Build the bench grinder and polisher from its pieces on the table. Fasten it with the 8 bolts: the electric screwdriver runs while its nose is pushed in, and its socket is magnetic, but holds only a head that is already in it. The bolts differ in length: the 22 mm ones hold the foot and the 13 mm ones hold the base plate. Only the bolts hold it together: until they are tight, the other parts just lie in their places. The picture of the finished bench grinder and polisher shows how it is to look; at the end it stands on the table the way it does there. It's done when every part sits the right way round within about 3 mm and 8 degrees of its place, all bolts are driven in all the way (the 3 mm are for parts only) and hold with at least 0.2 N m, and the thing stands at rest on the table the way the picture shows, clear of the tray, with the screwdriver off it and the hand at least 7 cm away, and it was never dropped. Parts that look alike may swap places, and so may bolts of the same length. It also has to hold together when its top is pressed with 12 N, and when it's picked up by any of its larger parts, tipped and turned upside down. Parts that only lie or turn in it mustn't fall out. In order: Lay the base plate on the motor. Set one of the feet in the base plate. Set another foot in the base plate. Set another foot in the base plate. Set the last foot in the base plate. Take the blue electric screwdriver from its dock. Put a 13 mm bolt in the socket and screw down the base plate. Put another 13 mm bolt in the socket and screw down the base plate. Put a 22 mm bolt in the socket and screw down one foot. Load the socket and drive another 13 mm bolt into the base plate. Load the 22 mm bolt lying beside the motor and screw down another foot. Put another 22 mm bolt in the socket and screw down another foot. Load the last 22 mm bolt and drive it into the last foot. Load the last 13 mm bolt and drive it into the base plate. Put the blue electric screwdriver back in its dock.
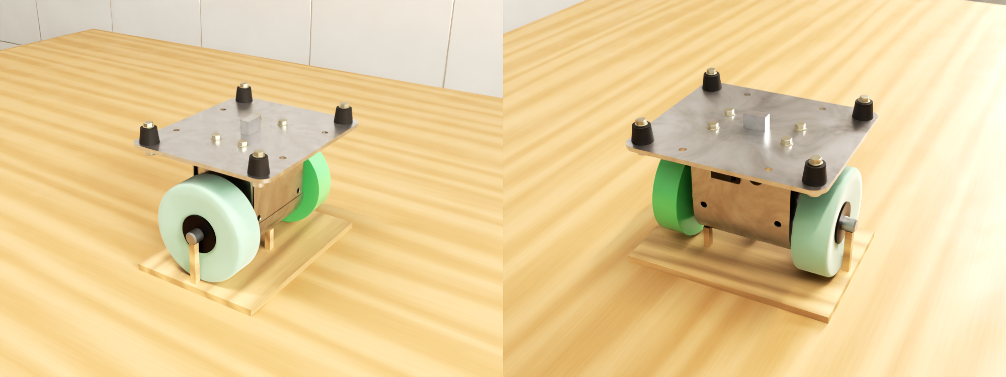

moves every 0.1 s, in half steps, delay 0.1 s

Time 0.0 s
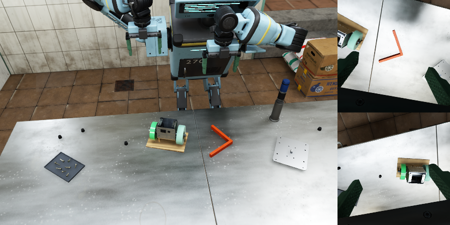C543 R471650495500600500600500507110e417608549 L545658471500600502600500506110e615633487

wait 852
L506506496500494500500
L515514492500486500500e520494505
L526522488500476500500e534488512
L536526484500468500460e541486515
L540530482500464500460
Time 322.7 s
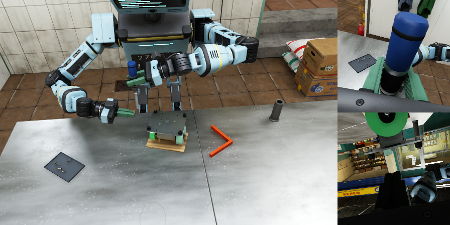C543 R457702459599512490511500599003e354703524 L453659460404526491490500600031e576651500

R500498500
hold
L502500501
hold
hold
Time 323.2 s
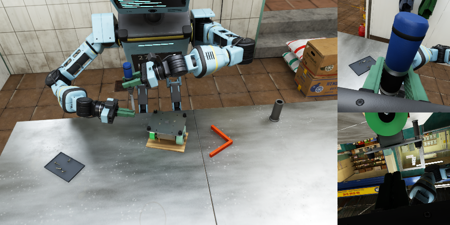C543 R457701459599512490511500599003e354703524 L451659458404525490490500599031e573651498

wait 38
L500500500
L500504500
L501506498
L501508498
L500508500
L500508500
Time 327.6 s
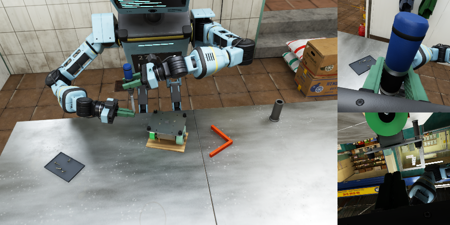C543 R457701459599512490511500599003e354703524 L451661458404525490490500599031e573652498

L500510500
L500512500
L499512502
hold
hold
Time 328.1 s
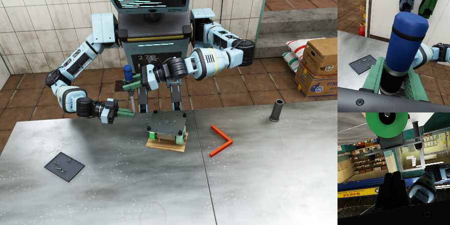C543 R457702459599513490511500599003e354703524 L451662458404525490490500599031e573653498

hold
L500506500
hold
hold
hold
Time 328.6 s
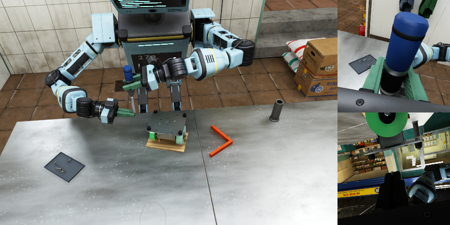C543 R457702459599513490511500599003e354703524 L451663458404525490490500599031e573653498

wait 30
R500498500500500500515
R500498500500500500507
hold
hold
hold
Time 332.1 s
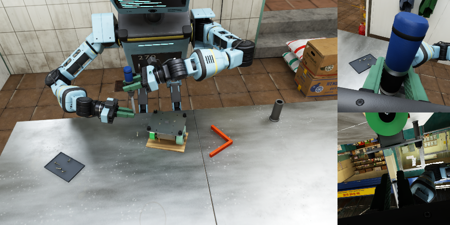C543 R457701459599513490511500599012e354702524 L451664458404526490490500599031e573653498

R491506496500498504500 L512490499
R479510488498496513497 L527482495
R463518476496494522500 L549482486
R450522469495492529500 L565490476
R442524463497492534500 L579498465
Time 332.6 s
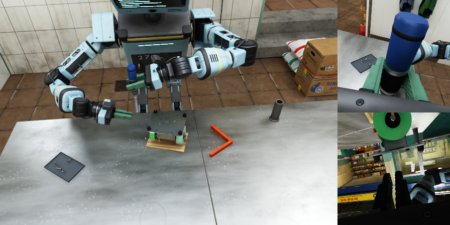C543 R453703456597521492508502600007e354700522 L456661457404525490490500599031e576654500

R439524462495490538500 L586500459
R435522460495490538500 L592500457
R435522460495490538505e509462467 L592500457
R435524460495490538500 L592500457
R433524459495490538500 L591500459
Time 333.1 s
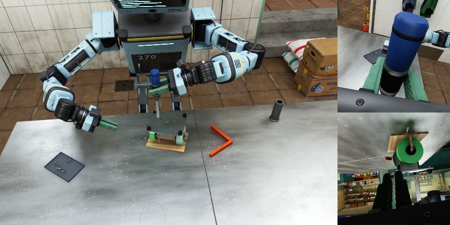C543 R435710444584554499496508600012e355689513 L481661446404525490490500600031e588663506

R433524459495490538500 L582506464e520506514
R435522460495488538500 L566512469
R434522462495488538500 L543520481
R432524461495490538500 L520528492
R431522460493490537503 L505520498
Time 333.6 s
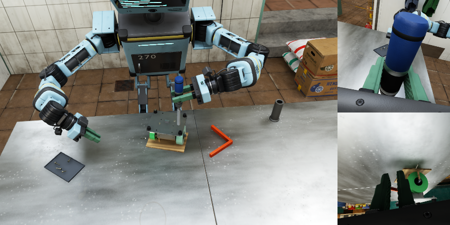C543 R419716435563577504484509598012e360683506 L499663438404525490490501600031e591665508

R433522459493490537500
R433522459494490539497e528470469
R431526458494490539500 L500498500
R431528458493490539500
R435530460493490537500
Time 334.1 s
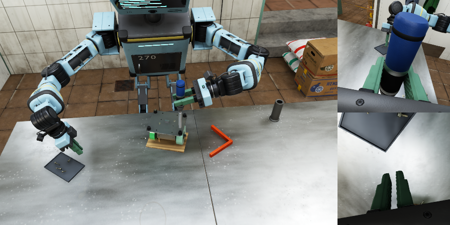C543 R400722424533594504472506596010e368676497 L499666438404525490490500599031e592667508

R440536462494490535500
R448540466494490535500
R463540476496492527500
R480536486497496516500
R491524496497498507500
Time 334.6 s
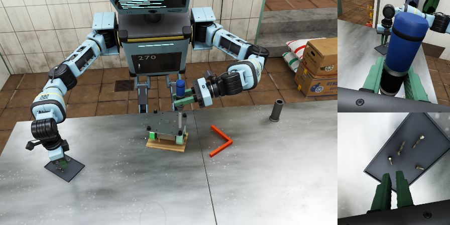C543 R385731414503600501462500593010e379675491 L499666438404525490490501599031e592667508

hold
R500502500499500502500
hold
hold
hold
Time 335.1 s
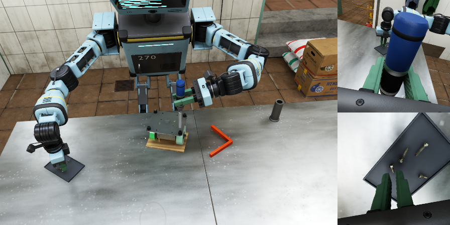C543 R384734414500600500462500592010e379676491 L499666438404525490490501599031e592667508

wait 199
L500498500
R500510500 L500482500
R502522501 L495466502
R502526501 L478458509
R500522500 L457462519
R500512500 L432478531e488476492
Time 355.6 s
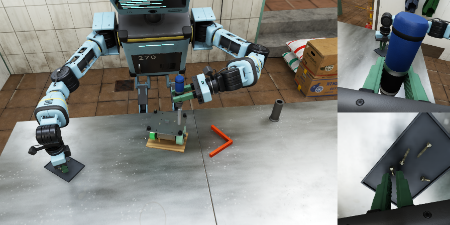C543 R384738414500600500462500592010e380678491 L497661438404525490490501600031e591664508

R500504500500500500490 L415492539
L408500543
L408500543
L409500541
L408498540
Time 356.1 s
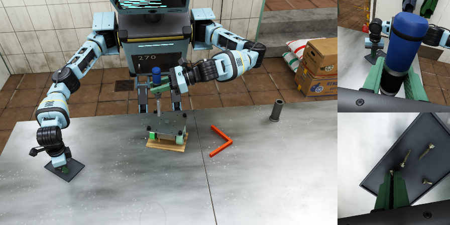C543 R384740414500600500462500592003e381678491 L475658448404525490490500599031e585659504

L412500540
L420500537
L440500529
R500500500 L459498520
L480498508e487480498
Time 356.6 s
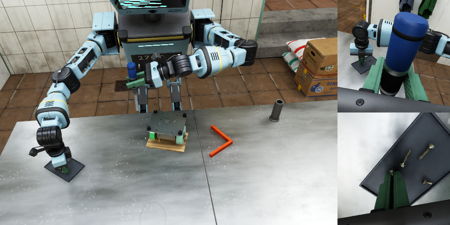C543 R384740414500600500462500592003e381678491 L453659457404525490490500600031e575653499

L494498504
hold
hold
hold
hold
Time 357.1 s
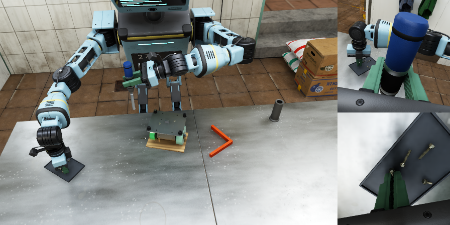C543 R384740414500600500462500592003e382677491 L451659459404525490490500599031e573650498

hold
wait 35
R501488503498498499500
R505472504496494500500
R508462506488488501500
R514462509482480500500
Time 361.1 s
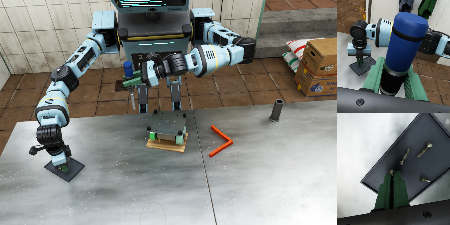C543 R385737414500600499460501592003e378677492 L451658459404525490490500599031e573650498

R520466514478474500500 L500500500
R527468517476470499500
R531472519474470499500
R532474522474470499500
R533478523475472501500
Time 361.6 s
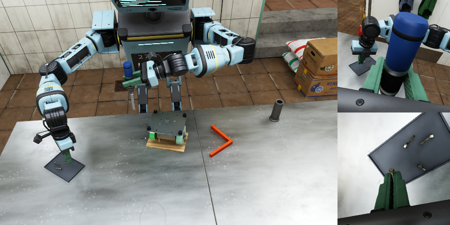C543 R391727419502597476438521576003e360676505 L451659459404525490490500599031e573650498

R535480524475472501500
R535482524475470501500
R537482524476470499500
R538484527476472499500
R536484526475472501500
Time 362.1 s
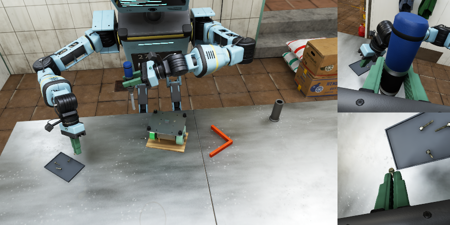C543 R400722424510590457422534552003e352676512 L451659459404525490490500599031e573650498

R538486527475470501500e475494533
R538486527475470501500
R538488527476470499500
R538488527476472499500
R538484527473472500500
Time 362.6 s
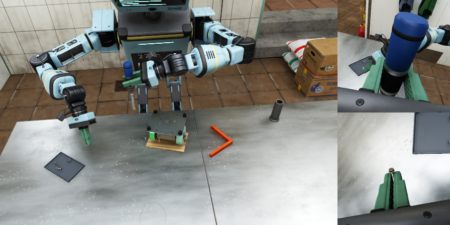C543 R410719432523578442411542520003e346676521 L451659459404525490490500599031e573650498

R539484530473470500500
R539484530475470501500
R539486530475472501500
R540486533476472499500
R540484533476470499500
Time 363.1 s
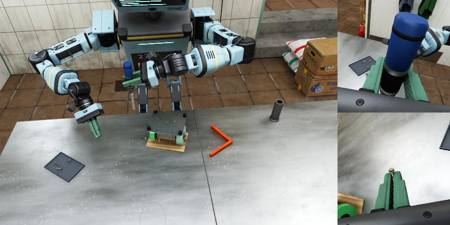C543 R421714441541561433410541483003e341676529 L451659459404525490490500599031e573650498

R540484533475470501500
R540486533473470500500
R541486531473470500500
R542486529475472501500
R543484530475472501500
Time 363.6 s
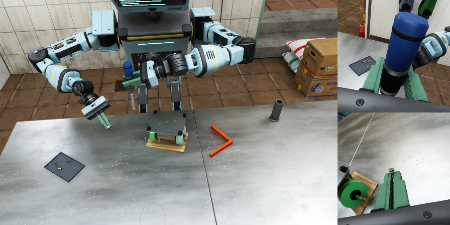C543 R432710449560545434420532450003e339676533 L451659459404525490490500599031e573650498

R543486530476470499500
R544486528476470499500
R546484524473472500500
R547484523473472500500
R548484521475470501500
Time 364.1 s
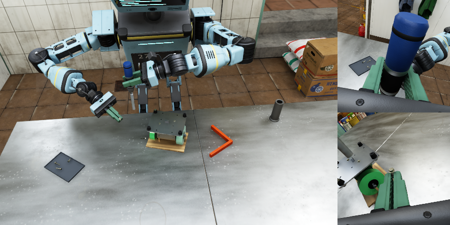C543 R444706456576531443436517425003e340677531 L451659459404525490490500599031e573650498

R547484514475472501500
R545484508478474500500
R539488503484480501500
R530488497490488502500
R518494495
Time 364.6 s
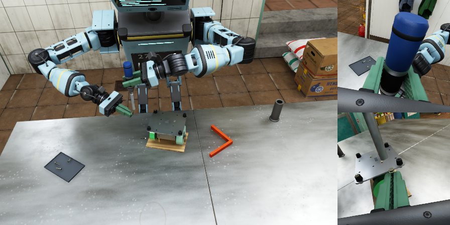C543 R455702459587522455454501411003e343673524 L451659459404525490490500599031e573650498

R505498498498498499500
R500498500
R500500500
R500498500
hold
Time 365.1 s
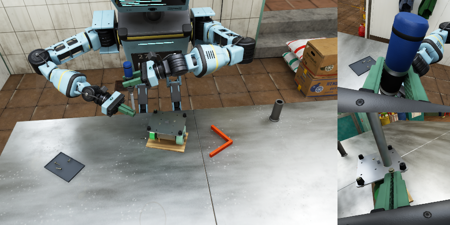C543 R457702458588521457456499410003e345672521 L451659459404525490490500599031e573650498

hold
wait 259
L500500500
L501504498
L500506496
L499506497
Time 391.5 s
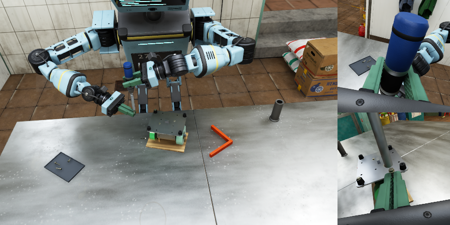C543 R457701458588521457456499410003e345672521 L451659458404525490490500599031e573651498

L498506499
L500508500
L502508501
L502508501
L500508500
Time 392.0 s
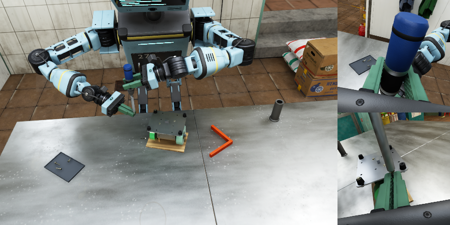C543 R457702458588521457456499410003e345672521 L451661458404525490490500599031e573652498

L500510500
L500510500
L499510502
hold
hold
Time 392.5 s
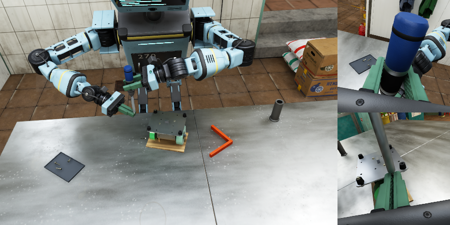C543 R457702458588522457456499410003e345672521 L451663458404525490490500599031e573653498

L500504500
hold
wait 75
R500498500500500500515
R500498500500500500507
hold
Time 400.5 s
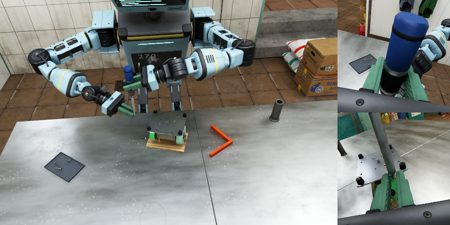C543 R457701458588522457456499410017e345672521 L451663458404526490490500599031e573653498

hold
hold
hold
R496508503503500499497 L505492498
R493518505508498502500 L517484493
R488530507513494504500 L537480487
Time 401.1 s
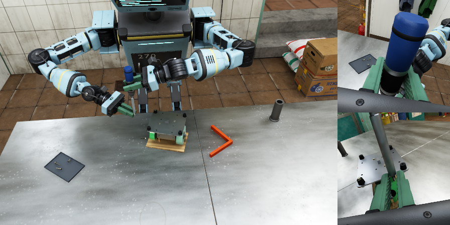C543 R457702459588521458457501410009e345671521 L451663458404525490490500599031e573654498

R485532508516492508500 L556486485
R482538509519492511500e511436481 L571494486
R485538508518490513500 L586498484
R486536506517488515500 L593496483
R491532505514488518500 L595498482
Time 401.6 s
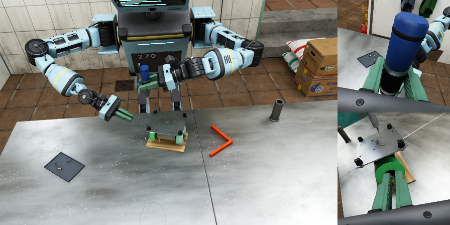C543 R452712461588536471464512407008e349653515 L472660453404525490490500599031e586658505

R492530503512488521504 L593502483
R495528502508490524500e539446470 L580512485e539516530
R497524501506490525500e536458475 L563522488
R500524500505490527500 L538534494
R503522499505490527500 L522544495
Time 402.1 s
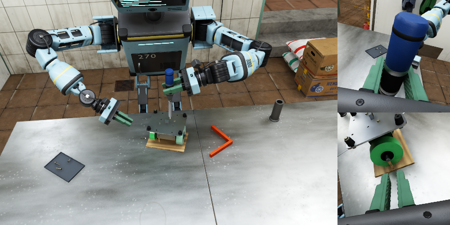C543 R451719462580557482471512405012e358640508 L491665450404525490490500599031e596665512

R505518498504490529500 L510538498
R505520498503490530500e539476474 L504532497
R506518496502490532500e541476475 L500516500
R506518496502492532500e548474474
R504518495500492533500e554470475
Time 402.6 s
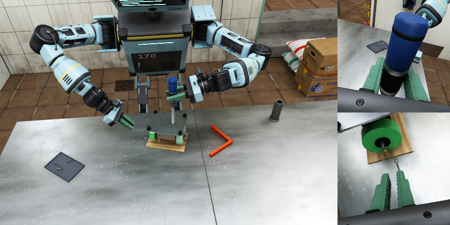C543 R453724461563577491477507403012e369633501 L492671450404525490490500599031e596668513

R505516494500492533500e560468476
R506518496500494533500e564472478
R506516496500494533500e566474478
R506514496501494534500
R506512496502494532500e569482482
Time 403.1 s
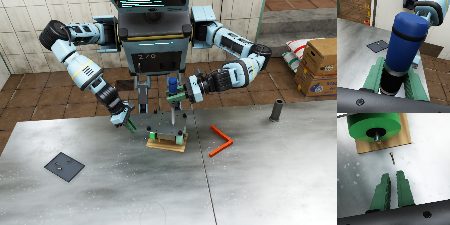C543 R454728460540591493482501402012e382627497 L492671450404525490490500599031e596668513

R506514496502494532500e557496483
R505514498503494530500e553502483
R505514498504494529500e551506482
R504512500505496527500e541514484
R503508499503496521500
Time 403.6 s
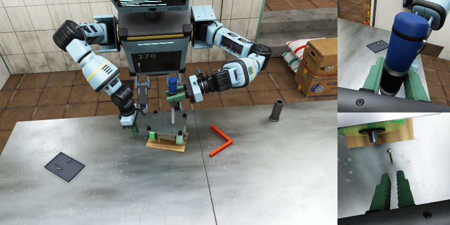C543 R456732459511599498488499401012e400627491 L492671450404525490490500599031e596668513

R499506502503498512500e515512492
hold
R500500500
hold
hold
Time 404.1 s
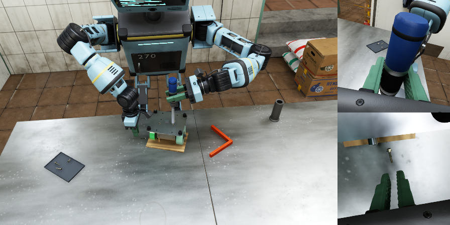C543 R456733459505600499489500401012e402628490 L492671450404525490490500599031e596668513

hold
hold
hold
hold
hold
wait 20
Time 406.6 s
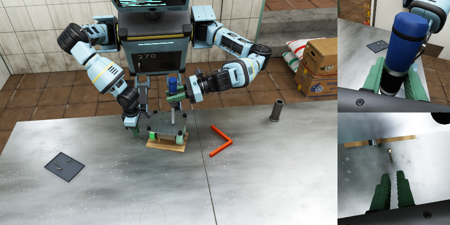C543 R456733459506600499489500401012e402628490 L492671450404525490490500599031e596668513

hold
hold
hold
hold
hold
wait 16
